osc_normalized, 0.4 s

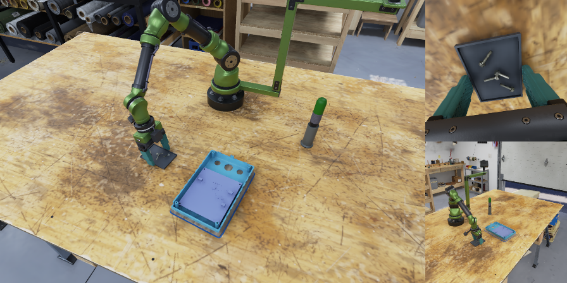R 418 -115 780, 3 21 -98, -98 17 1, 78. Camera 924 304 1481, -65 -26 -72, -36 93 -2

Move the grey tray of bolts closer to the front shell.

[-0.001, 0.002, -0.036, -0.002, -0.004, 0.001, -0.89]
